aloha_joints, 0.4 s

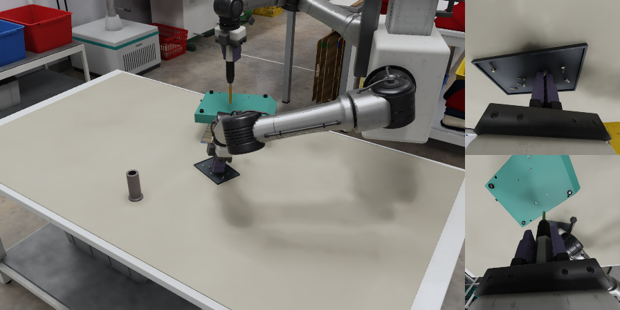R joints 109 36 -98 98 104 -98 -7, 524 -182 352, -4 -10 -99, -92 38 0, 28. L joints 78 13 -109 85 68 -70 107, 534 29 20, 17 10 -98, -46 89 1, 2. Torso joints 312. Base. Camera 228 1299 899, 17 -83 -53, -98 -19 -1
[1.356, 0.234, -1.906, 1.477, 1.180, -1.230, 1.872, 0.03, 1.896, 0.634, -1.707, 1.703, 1.822, -1.709, -0.128, 0.30, 0.312, 0.000, 0.000, 0.000]

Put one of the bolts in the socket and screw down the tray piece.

[1.358, 0.238, -1.903, 1.494, 1.176, -1.237, 1.884, 0.06, 1.897, 0.634, -1.706, 1.702, 1.823, -1.710, -0.129, 0.00, 0.312, 0.000, 0.000, 0.000]
